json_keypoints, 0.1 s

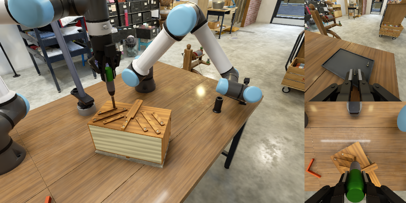R 309 5 336, 1 0 -100, 0 100 0, 31. L 614 693 39, -36 76 -54, 91 42 -1, 10. Camera 854 -306 619, -58 58 -57, 72 70 -3
{"right": {"points": [308.6, 4.2, 455.7, 309.4, -20.9, 335.6, 309.4, 30.2, 335.8]}, "left": {"points": [657.1, 601.4, 103.6, 627.4, 699.4, 39.1, 600.1, 686.6, 39.3]}}

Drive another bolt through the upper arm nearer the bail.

{"right": {"points": [308.6, 4.3, 451.9, 309.3, -16.1, 331.8, 309.4, 25.1, 331.9]}, "left": {"points": [654.2, 607.6, 97.2, 624.1, 705.4, 32.8, 596.8, 692.5, 33.0]}}
